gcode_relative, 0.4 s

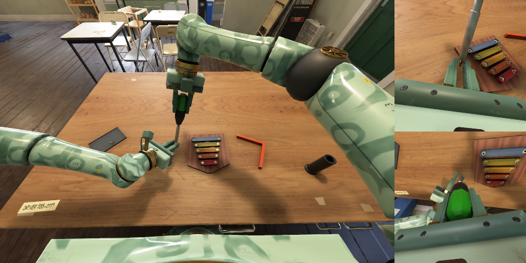R 506 52 222, -30 21 -93, 13 -96 -26, 34. L 451 89 78, 71 -50 -50, -57 -82 0, 13. Base. Camera 166 -1 543, 60 -1 -80, -1 -100 0

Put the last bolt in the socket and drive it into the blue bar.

T1 G91 G1 X7.5 Y-20.1 Z20.4 A-1.0 B-2.0 C0.0 S0.0
T2 G91 G1 X-15.3 Y12.6 Z6.3 A-0.5 B0.7 C0.0 S12.5
